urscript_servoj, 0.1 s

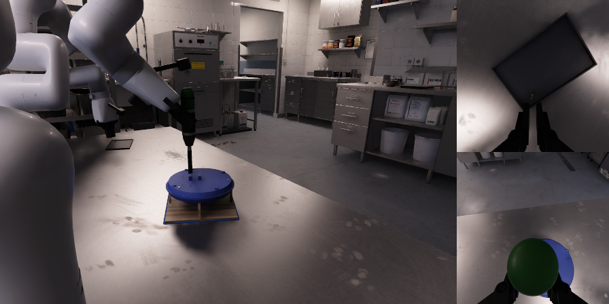R joints 44 -4 19 133 -58 52 -70, 385 26 220, 71 -11 -70, -16 -99 -1, 33. L joints -65 21 9 121 9 42 -121, 344 720 49, 10 -14 -99, -84 -54 0, 10. Camera 101 -587 343, 54 79 -30, 83 -56 1
servoj([0.7601, -0.0753, 0.3307, 2.3141, -1.0082, 0.9012, -1.2225]) # right
rq_move(159) # right
servoj([-1.1418, 0.3711, 0.1502, 2.1185, 0.1614, 0.7301, -2.1202]) # left
rq_move(226) # left

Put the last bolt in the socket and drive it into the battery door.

servoj([0.7621, -0.0820, 0.3320, 2.3042, -0.9924, 0.9163, -1.2443]) # right
rq_move(255) # right
